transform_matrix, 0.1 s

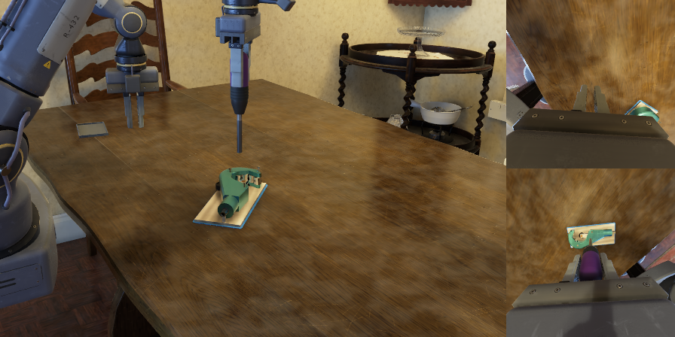R 549 -95 263, 0 0 -100, -74 -67 0, 35. L 433 170 123, 0 -1 -100, 94 -34 0, 13. Base. Camera -16 -1023 511, 50 78 -37, 84 -54 1
right matrix: 0.671 -0.741 -0.003 0.549 -0.741 -0.671 0.000 -0.095 -0.002 0.003 -1.000 0.263; gripper: 0.035
left matrix: 0.337 0.941 -0.004 0.433 0.941 -0.337 -0.013 0.170 -0.013 0.000 -1.000 0.123; gripper: 0.013
base: 0.000 0.000 0.000

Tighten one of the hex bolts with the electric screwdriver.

right matrix: 0.583 -0.813 0.003 0.562 -0.813 -0.583 -0.005 -0.051 0.006 0.001 -1.000 0.246; gripper: 0.001
left matrix: 0.337 0.941 -0.005 0.433 0.941 -0.337 -0.012 0.170 -0.013 0.000 -1.000 0.123
